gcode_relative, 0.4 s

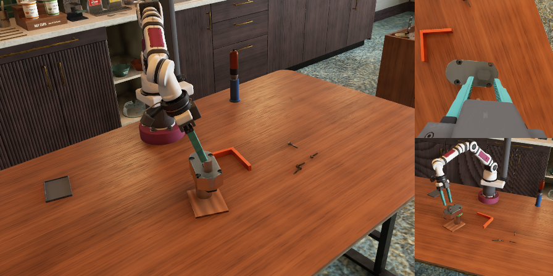R 470 -161 195, 12 30 -95, 92 -40 -1, 41. Camera 1208 -676 737, -70 52 -49, 61 79 -5

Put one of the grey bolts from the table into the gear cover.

G91 G1 X0.7 Y19.5 Z6.5 A-0.4 B0.4 C1.5 S19.9
